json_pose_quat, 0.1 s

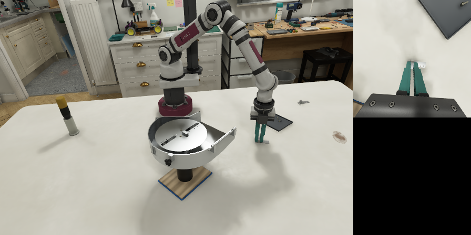R 295 326 16, 0 0 -100, 27 96 0, 7. Camera 993 50 613, -83 -4 -56, 1 100 -9
{"arm": {"position": [0.295, 0.326, 0.016], "rotation": [0.002, 0.134, 0.991, 0.002], "gripper": 0.007}}

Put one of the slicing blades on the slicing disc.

{"arm": {"position": [0.298, 0.321, 0.030], "rotation": [0.002, 0.119, 0.993, 0.000], "gripper": 0.000}}
